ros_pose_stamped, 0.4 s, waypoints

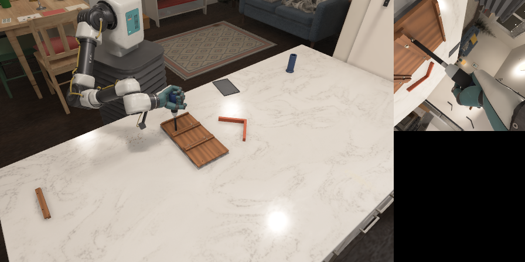R 552 -208 185, 86 49 -14, -51 85 -17, 0, tips 36 65 102, 20 36 72, 5 35 71, -9 31 67, -24 37 54. Base. Camera 1071 -927 832, -42 62 -67, 83 55 -1
pose: {position: {x: 0.5517, y: -0.2080, z: 0.1849}, orientation: {x: -0.254, y: 0.713, z: 0.113, w: 0.644}}
gripper: {position: 0.0000}
thumb: {thumb_x: 0.0357, thumb_y: 0.0653, thumb_z: 0.1019}
index: {index_x: 0.0197, index_y: 0.0361, index_z: 0.0718}
middle: {middle_x: 0.0054, middle_y: 0.0351, middle_z: 0.0710}
ring: {ring_x: -0.0091, ring_y: 0.0309, ring_z: 0.0672}
little: {little_x: -0.0237, little_y: 0.0369, little_z: 0.0544}
base: {forward: 0.0000, left: 0.0000, turn_left: 0.000}

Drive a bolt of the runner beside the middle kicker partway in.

pose: {position: {x: 0.5523, y: -0.2077, z: 0.1807}, orientation: {x: -0.252, y: 0.713, z: 0.114, w: 0.645}}
thumb: {thumb_x: 0.0330, thumb_y: 0.0742, thumb_z: 0.0961}
index: {index_x: 0.0189, index_y: 0.0445, index_z: 0.0511}
middle: {middle_x: 0.0044, middle_y: 0.0441, middle_z: 0.0515}
ring: {ring_x: -0.0103, ring_y: 0.0409, ring_z: 0.0463}
little: {little_x: -0.0177, little_y: 0.0369, little_z: 0.0624}
base: {forward: -0.0001, left: -0.0002, turn_left: 0.000}
